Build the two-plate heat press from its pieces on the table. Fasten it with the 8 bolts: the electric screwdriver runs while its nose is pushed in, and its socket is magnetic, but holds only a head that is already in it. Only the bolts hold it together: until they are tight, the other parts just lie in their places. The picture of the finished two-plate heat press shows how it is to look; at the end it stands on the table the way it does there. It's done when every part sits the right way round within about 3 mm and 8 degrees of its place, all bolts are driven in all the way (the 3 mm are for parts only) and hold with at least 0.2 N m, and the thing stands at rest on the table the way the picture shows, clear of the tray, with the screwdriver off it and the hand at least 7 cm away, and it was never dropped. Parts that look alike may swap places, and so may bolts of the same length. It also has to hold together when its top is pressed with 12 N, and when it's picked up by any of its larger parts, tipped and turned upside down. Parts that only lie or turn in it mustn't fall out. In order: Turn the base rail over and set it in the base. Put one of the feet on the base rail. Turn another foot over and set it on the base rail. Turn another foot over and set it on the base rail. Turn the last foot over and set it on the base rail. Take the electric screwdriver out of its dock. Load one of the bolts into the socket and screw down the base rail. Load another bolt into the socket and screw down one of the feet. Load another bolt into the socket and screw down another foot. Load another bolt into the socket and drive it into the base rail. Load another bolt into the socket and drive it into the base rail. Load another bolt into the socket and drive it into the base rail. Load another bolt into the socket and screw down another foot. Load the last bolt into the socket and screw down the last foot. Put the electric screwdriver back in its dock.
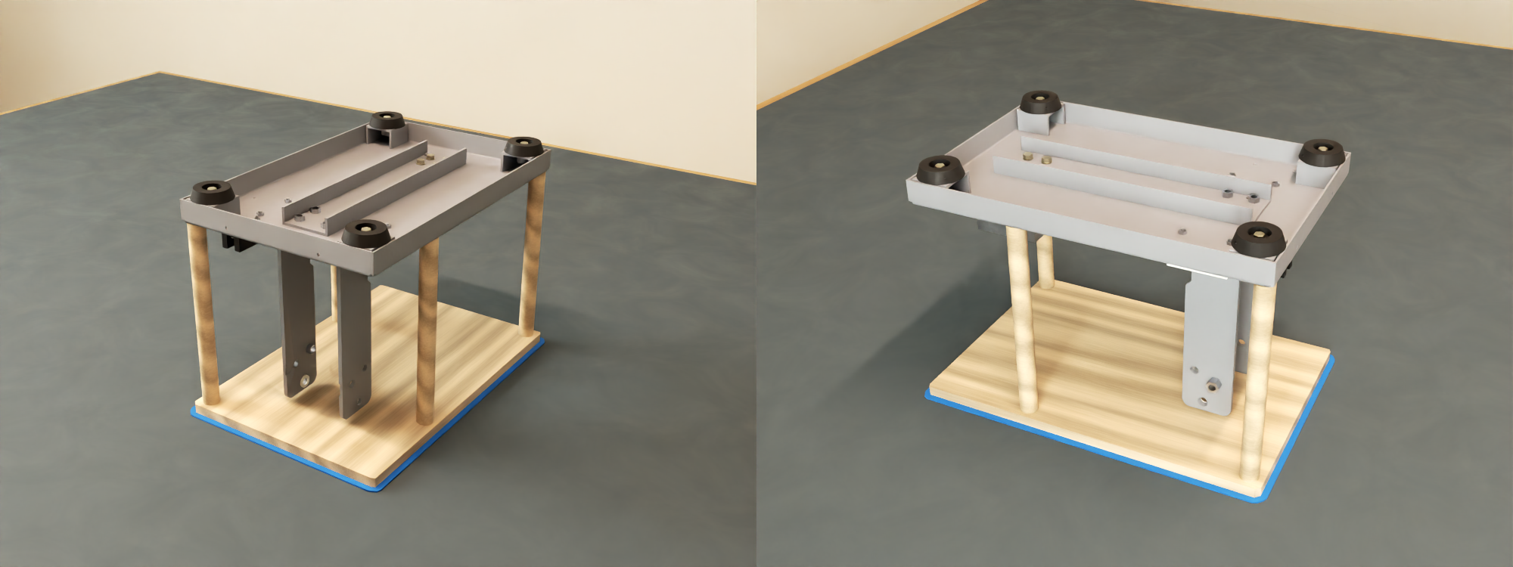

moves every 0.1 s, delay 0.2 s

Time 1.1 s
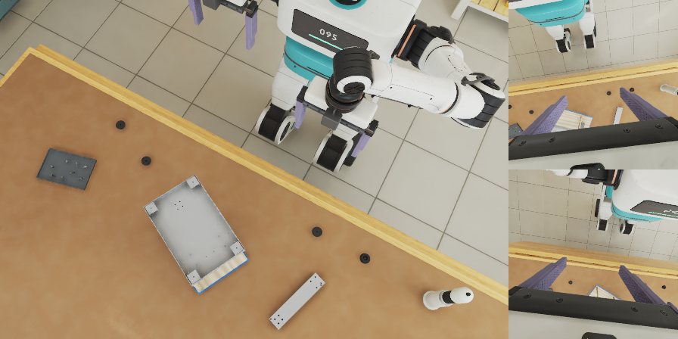C571 R483722412500600500587500451128e450689468 L540729348500600499587500450128e607695352

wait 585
R500499500 L500499500
R500494500e500494500 L500494500e500494500
R500486500e500486500 L500486500e500486500
R500479500e500478500 L500479500e500478500
R500474500e499473500 L500474500e500473500
R500471500e499470500 L500471500e501470499
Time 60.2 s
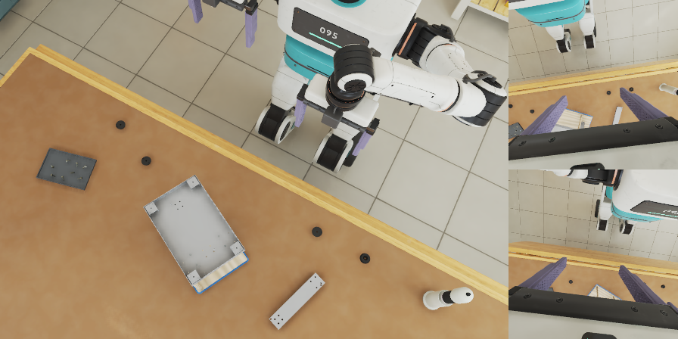C571 R483716412500600500587500451128e450684468 L540724348500600499587500451128e607690352

R500470500e498468500 L500470500e501469498
R500472500e496468500 L500472500e501469496
R500476500e495470500 L500475500e502472494
R500481500e493475500 L500481500e502477493
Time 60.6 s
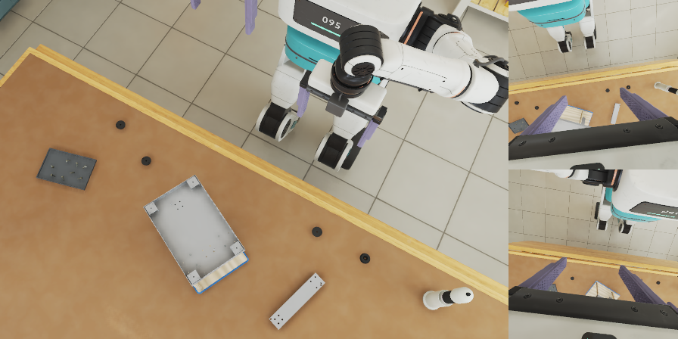C571 R483703412500600500587500451128e451672468 L540711348500600499587500450128e607678353

R500489500e493483500 L500489500e502484493
hold
L499500500
hold
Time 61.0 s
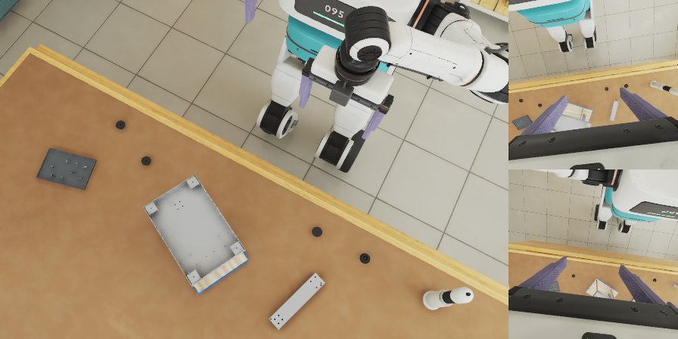C571 R483698412500600500587500451128e450665469 L540705348500600499587500451128e608671352

hold
hold
hold
B501500500
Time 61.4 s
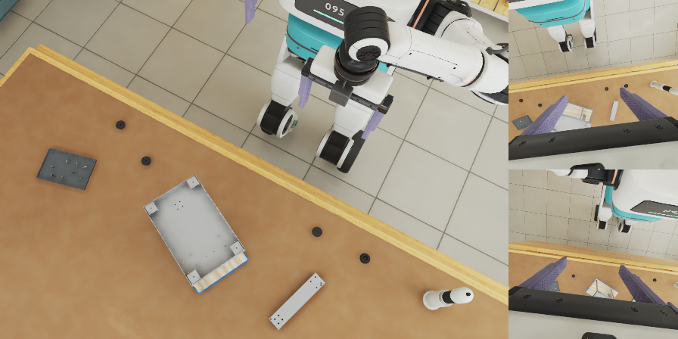C571 R483698412500600500587500451128e450666468 L540706348500600499587500451128e607672352

B507500500
B519500500
B533500500
B545500500
B554500500
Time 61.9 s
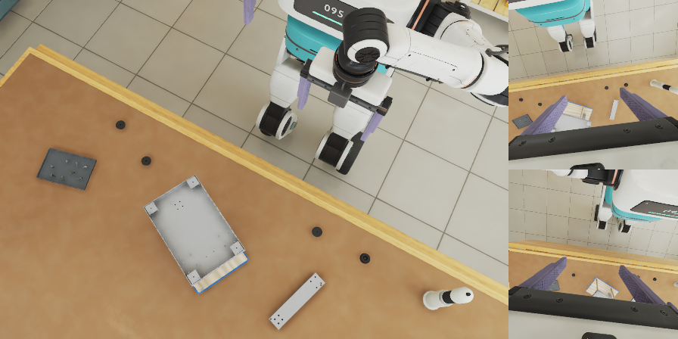C571 R479698406500600500587500451128e446666462 L537705342500600499587500450128e604672345

B560500500
B562500500
B560500500
B555500500
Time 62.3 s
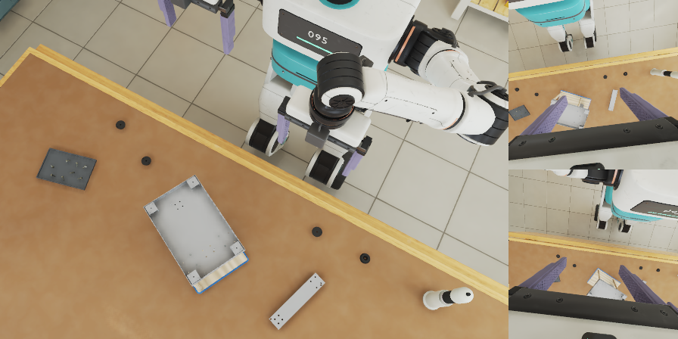C571 R468698387500600500587500451128e434666440 L526705322500600499587500451128e591672323

R501499501 B547500500
B537500500
B525500500
B511500500
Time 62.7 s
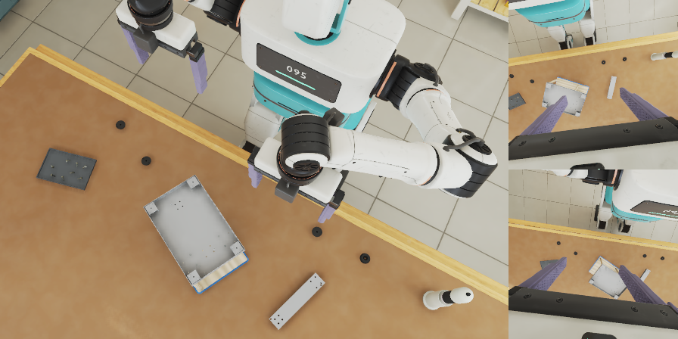C571 R456698365501600500587500451128e423666421 L513706300500600500587500451128e581672305

hold
hold
hold
hold
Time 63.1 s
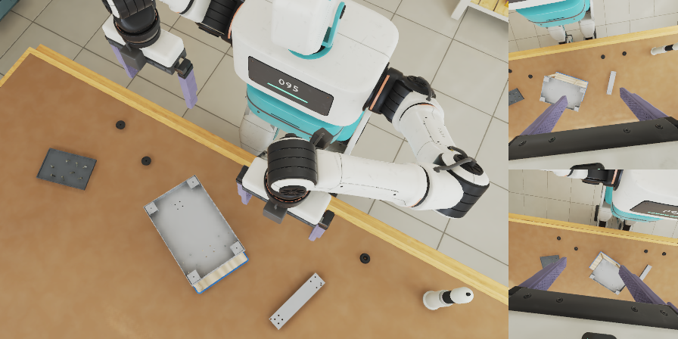C571 R455698363500600500587500451128e422666419 L512705299500600499587500450128e579672303

hold
hold
hold
hold
hold
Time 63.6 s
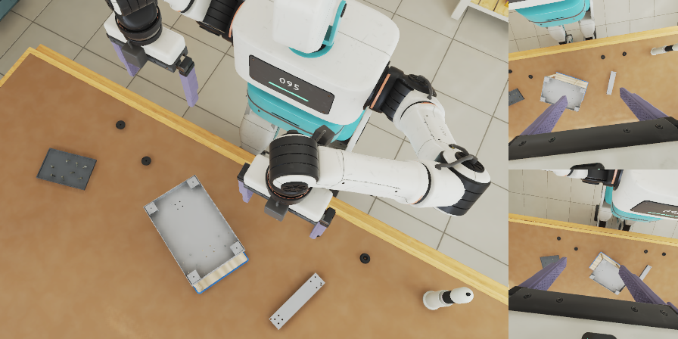C571 R455698363500600500587500451128e422666419 L512705298500600499587500450128e579672303

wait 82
L500498500
L500494500e500494505
L500491499500501500500e500490508
L500489496500502500460e499489509
L502496490500504500460e502492506
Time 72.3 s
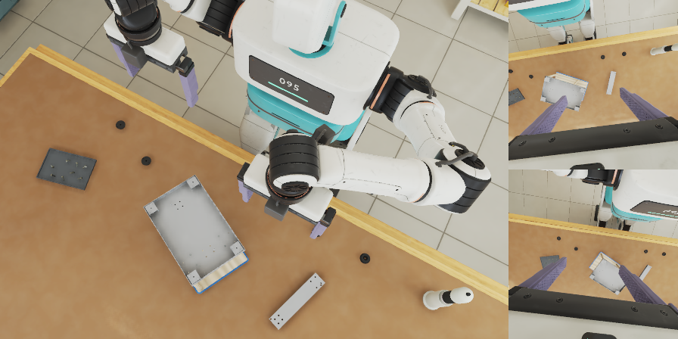C571 R455698363500600500587500451128e422666419 L512703298500600499587500450128e579669304

L505507485500505500460e507497502
L506521481500505500500e513500499
L507534478500505500500e516507494
L507542477500504500460
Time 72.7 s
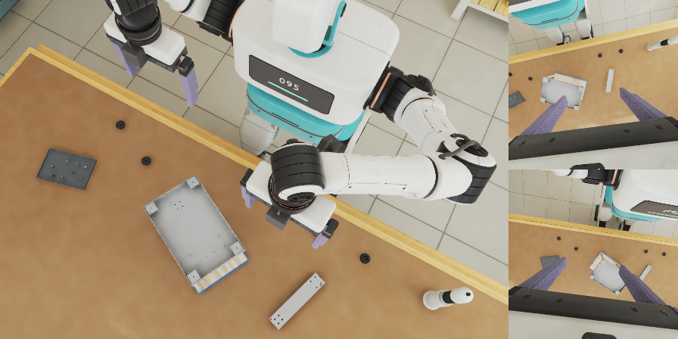C571 R455698363500600500587500451128e422666419 L514708291500600500583500444096e582667306

L507547476500504500464
L506548477499504500500e513520486
L505547480499503500500
L504544482500503501500
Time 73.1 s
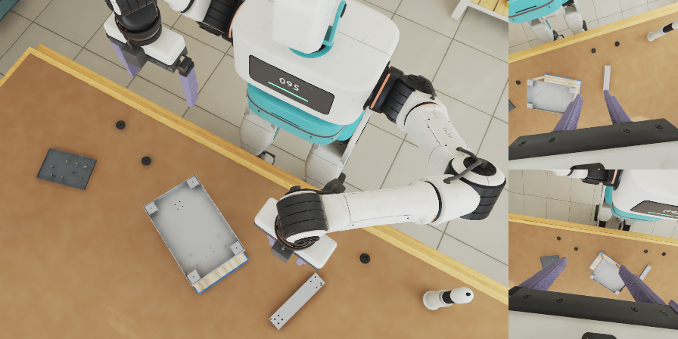C571 R455698362500600500587500451128e422666419 L517726282501600500579499439052e588675300

L503543484500503501500
L503544484500503500500
L503545483500502500500
L503547482500502500500
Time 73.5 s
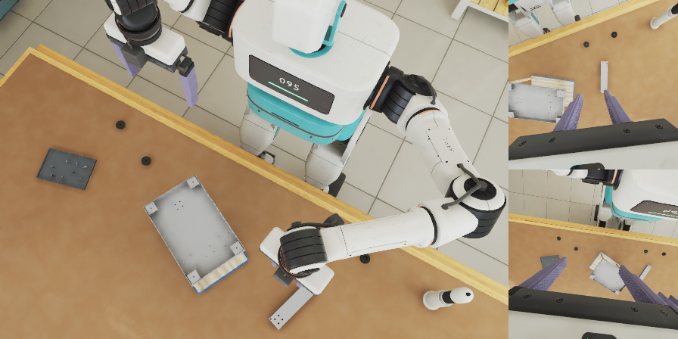C571 R455698363500600500587500451128e422665419 L518748274500600500576500435052e591685295

L504548482499503500500
L504549483499503500500
L502550486500503500500
L502550487500504501500
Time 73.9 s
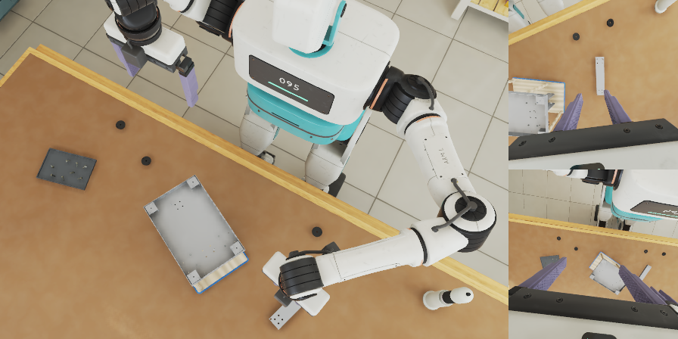C571 R455698363500600500587500451128e422665419 L520766267501600500574499432052e591695291

L502548487499504501500e498520495
L503544488499503500500
L502538491500503500500
L502532494500503500500
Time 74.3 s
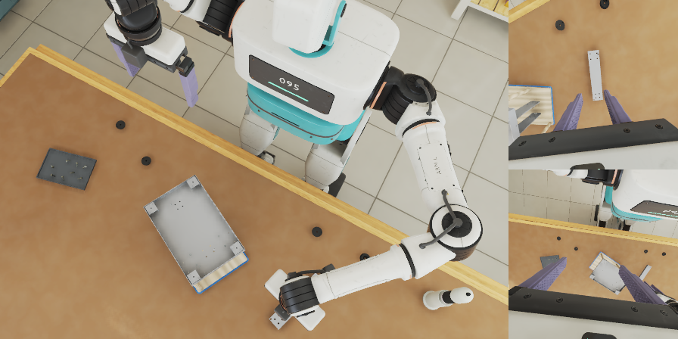C571 R455698363500600500587500451128e422665419 L521787262500600500570499429052e590704288

L501527497
L500519498499501501500
L500511499
L500505499
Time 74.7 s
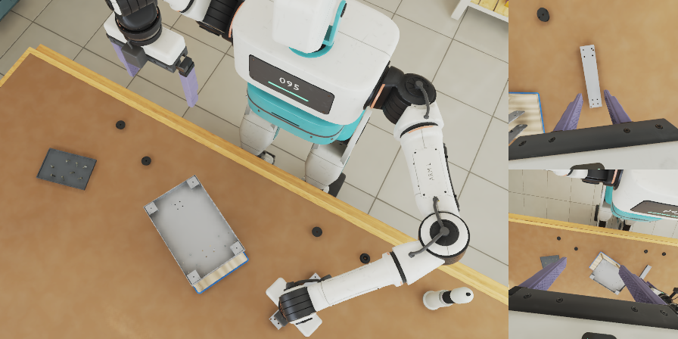C571 R455698363500600500587500451128e422665419 L521799260500600500568500426052e588710287

L500502500
hold
hold
hold
hold
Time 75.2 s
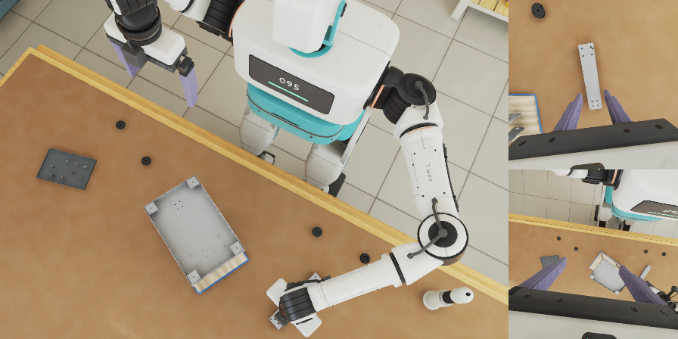C571 R455698363500600500587500451128e422665419 L521801260500600499568500426052e589711287

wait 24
L500503500
L500507500
L501512500
L501514500
L501513501
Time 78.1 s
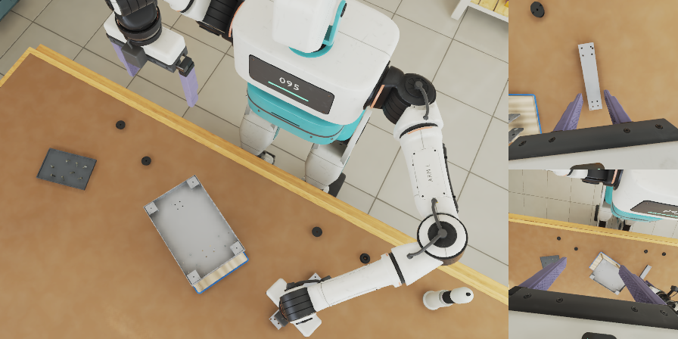C571 R455698363500600500587500451128e422665419 L521803260500600499568500426052e588713287

L501511501
L501508500
L501506499
L500504500
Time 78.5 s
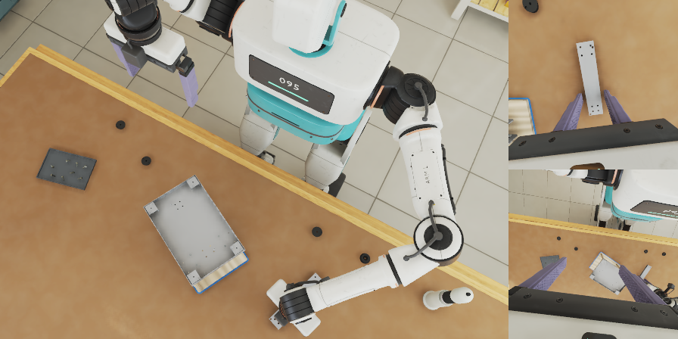C571 R455698363500600500587500451128e422665419 L522808260500600499568500426052e588715287

hold
L500500500
L500500500500500500460
L500500500500500500460
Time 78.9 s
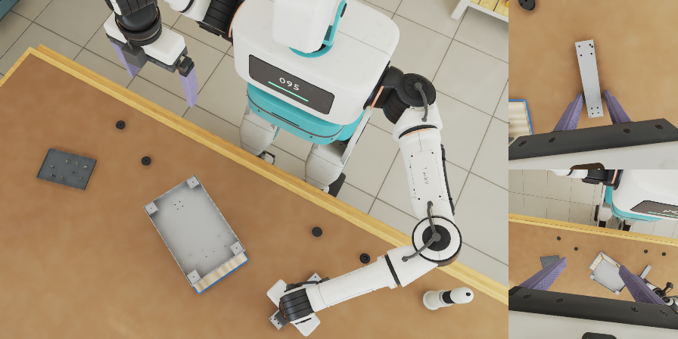C571 R455698363500600500587500451128e422665419 L522809260500600499568500426052e588715287

L499499500500500500460
hold
hold
L500500500500500500463
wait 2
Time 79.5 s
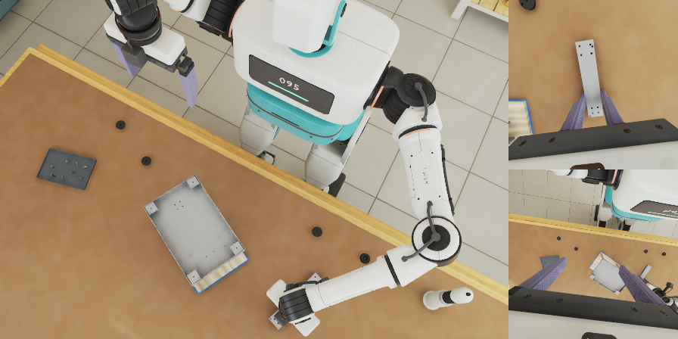C571 R455698363500600500587500451128e422665419 L522809260500600499567500426035e588715287

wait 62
R500498500 L500497500e498495500
R500495500500501500500e505495503 L500492500500499500500
R501490498500508500500 L500482499500493500500
R503486495500516500460e514485502 L501473499501485500500
R505488487501526499460 L501466501501476499500
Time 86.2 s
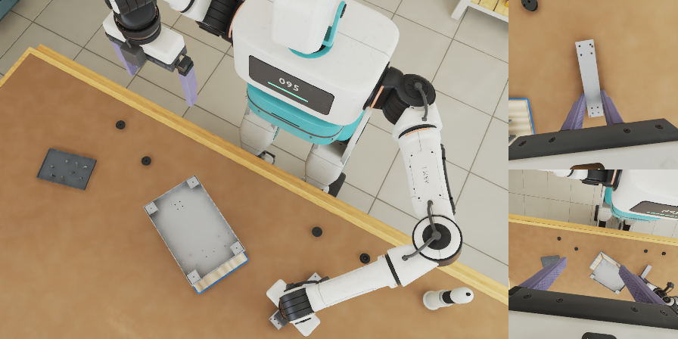C571 R455696362500600500585500447128e424663419 L522805260500600499571500429035e588712287

R508492478501536498460e520484489 L500460503500468499500
R512501470503541493460 L499455506502461499500
R516508465505542487460 L500452510506457499500
R518515460506539480464e500505477 L499452514513458500500
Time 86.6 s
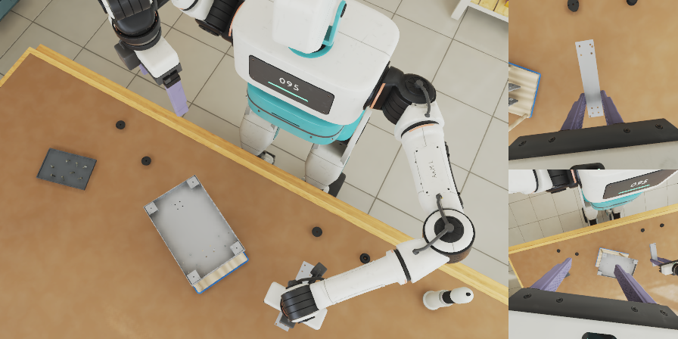C571 R459693354506600502549499413088e432657415 L522789261500600501595500468035e590704288

R520518458505534474500 L499453518518461501500
R522520457501532470500 L497455519522465504500
R523521456497531469500e473524505 L495457518524468507500e513497502
R524521454493529468500 L493458517525469511500
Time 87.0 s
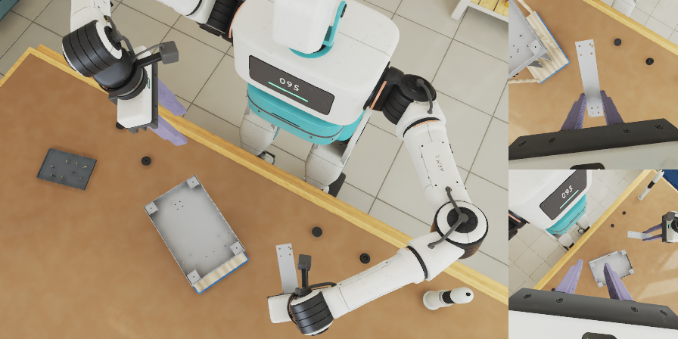C571 R469700335541591497496499400052e428662406 L521768268492597523596502528035e593699290

R525520452490527467500 L490456517524468514500
R525518453488521467500e470536510 L488456517523469518500
R525514457486514469500 L487455517522471522500
R524510463485507471500 L486454518523477527500
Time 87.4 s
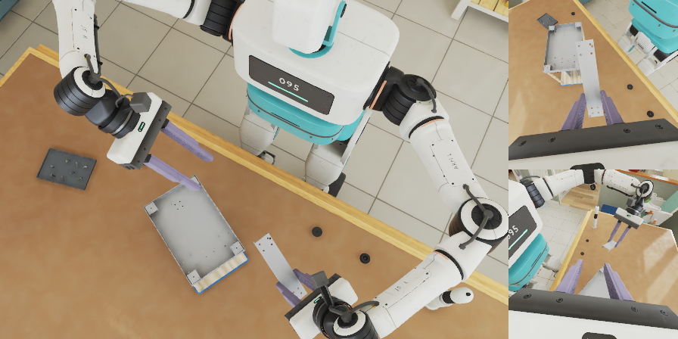C571 R480708314572561466457500409052e416675410 L517749275457579544572501569035e606701292

R523507469484503472500 L484454519524484531500e543524517
R522504474485502475500 L481458520523491533500
R522500480486501478500 L478464520520496533500
R520498485489500484500 L480474517515498527500
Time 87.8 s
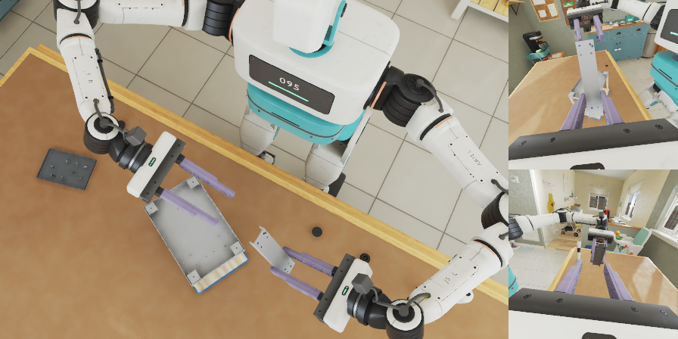C571 R491712299586515452451501413052e407697403 L509727285417528549550500586035e624710298

R516499489493501490500 L483484513510499518500
R512499493497501495500 L488492510505500510500
R508499496499500498500 L492497507502500504500
R504499497 L496499503501500501500
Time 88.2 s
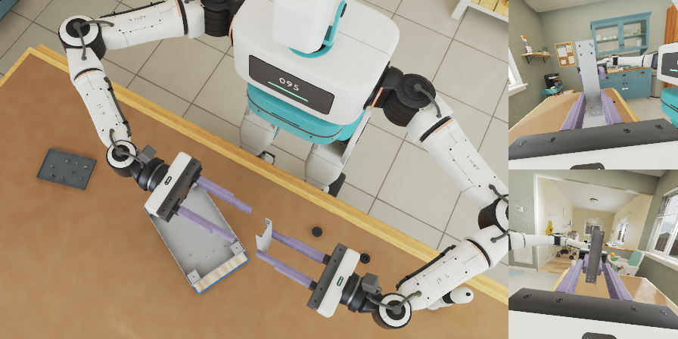C571 R497711295587500450450500413052e407710396 L502721290413501549549500587035e625718298

hold
hold
R500500501
hold
L500500500500500501500
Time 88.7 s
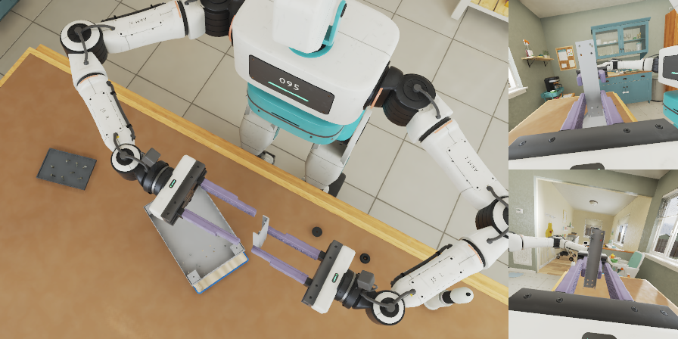C571 R498711294587500451451500413052e407711395 L501721290413500549549500587035e624719298

hold
hold
hold
hold
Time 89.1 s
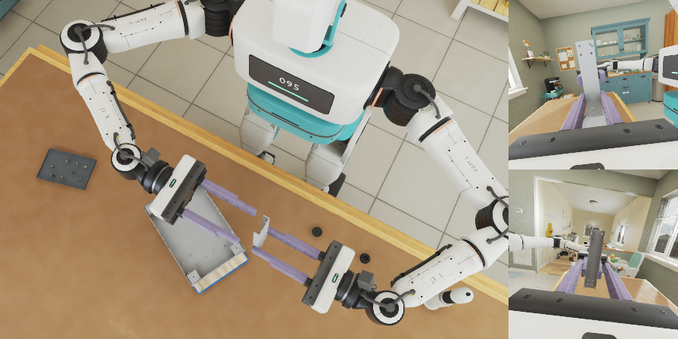C571 R498711294587500451451500413052e407711395 L501721290413500549549500587035e624719298

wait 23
R501500499
R503499497
R506499496500499500500
R509500494
R511501494500499501500e505494490
R509501495
